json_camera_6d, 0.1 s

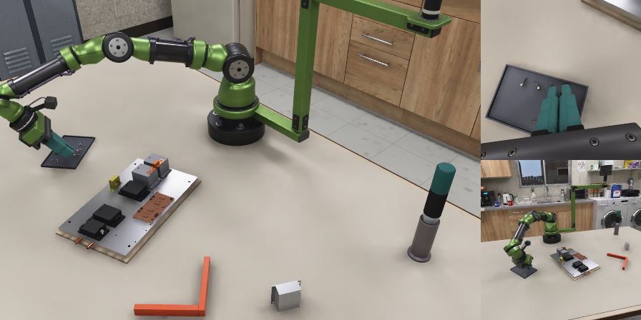R -463 -25 1259, 54 55 64, 32 56 -76, 6. Camera 757, 0 -81 -59
{"arm": {"position": [-0.463, -0.025, 1.259], "rotation": [0.779, -0.615, -0.123, 0.324, 0.563, -0.761], "gripper": 0.006}}

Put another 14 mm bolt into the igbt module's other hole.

{"arm": {"position": [-0.459, -0.030, 1.256], "rotation": [0.811, -0.542, -0.220, 0.172, 0.579, -0.797], "gripper": 0.000}}
